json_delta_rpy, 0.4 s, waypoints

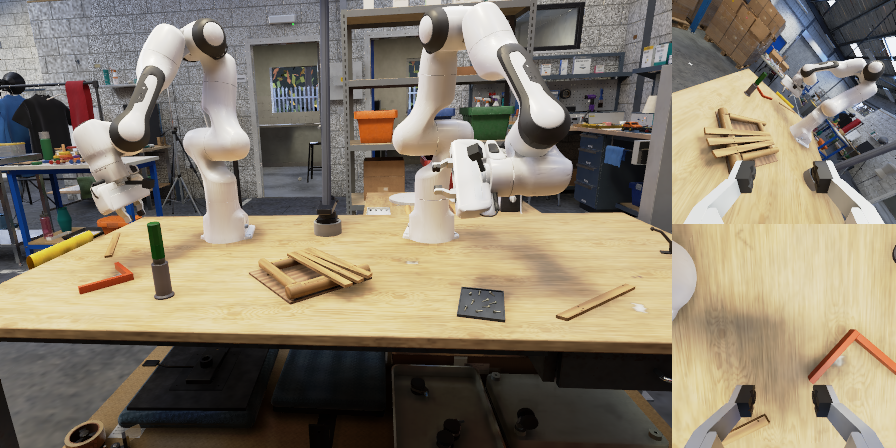R 314 -533 152, -3 36 -93, 100 -3 -5, 50. L 466 327 271, 0 -100 0, -71 0 71, 50. Camera 1460 198 436, -96 -11 -26, -10 99 -4

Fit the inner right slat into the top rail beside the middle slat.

{"right": {"position": {"x": -68.5, "y": -98.9, "z": -23.6}, "rotation": {"roll": -8.7, "pitch": 5.2, "yaw": -23.5}}, "left": {"position": {"x": 0.1, "y": -0.1, "z": 0.0}}}
